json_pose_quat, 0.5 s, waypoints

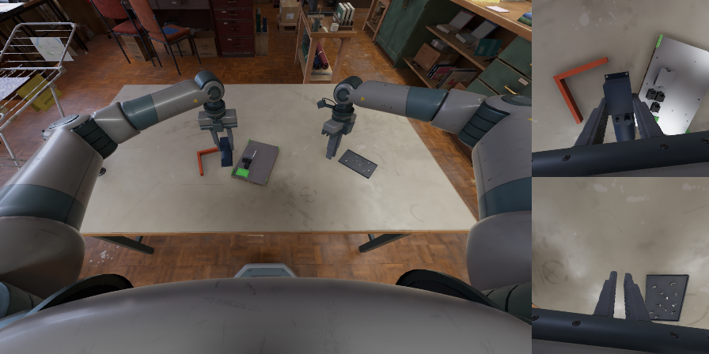R 612 -279 75, -17 -6 -98, 60 -80 -6, 14. L 641 162 93, 0 0 -100, 11 -99 0, 41. Base. Head -1 56. Camera 129 -1 646, 55 -1 -84, -1 -100 0
{"right": {"position": [0.612, -0.279, 0.075], "rotation": [0.001, -0.943, -0.319, 0.091], "gripper": 0.014}, "left": {"position": [0.641, 0.162, 0.093], "rotation": [0.001, -0.998, -0.056, 0.001], "gripper": 0.041}, "base": [0.000, 0.000, 0.000], "head": [-0.009, 0.986]}

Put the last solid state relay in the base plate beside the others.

{"right": {"position": [0.603, -0.437, 0.072], "rotation": [-0.017, -0.971, -0.200, 0.127], "gripper": 0.008}, "left": {"position": [0.653, 0.014, 0.093], "rotation": [-0.001, -0.991, 0.132, 0.003], "gripper": 0.031}, "head": [-0.011, 0.986]}
